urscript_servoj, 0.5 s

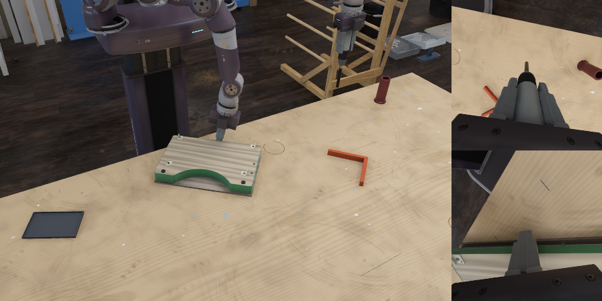R joints -50 81 6 84 -6 21 94, 293 74 36, -10 -18 -98, 62 76 -21, 0. L joints 54 36 23 82 0 38 -54, 319 552 284, 0 0 -100, 0 100 0, 32. Torso joints 857. Base. Camera 1332 -429 899, -70 36 -62, 46 89 -1
servoj([-0.8640, 1.4209, 0.1049, 1.4576, -0.1004, 0.3651, 1.6487]) # right
rq_move(255) # right
servoj([0.9508, 0.6278, 0.4078, 1.4368, -0.0056, 0.6684, -0.9489]) # left
rq_move(169) # left
set_torso([0.857])
set_base([0.000, 0.000, 0.0000])

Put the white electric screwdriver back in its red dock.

servoj([-0.8245, 1.4237, 0.1058, 1.4513, -0.1263, 0.3672, 1.6343]) # right
servoj([0.9485, 0.6250, 0.4074, 1.4384, -0.0067, 0.6696, -0.9457]) # left
rq_move(196) # left
set_base([0.000, 0.000, -0.0001])
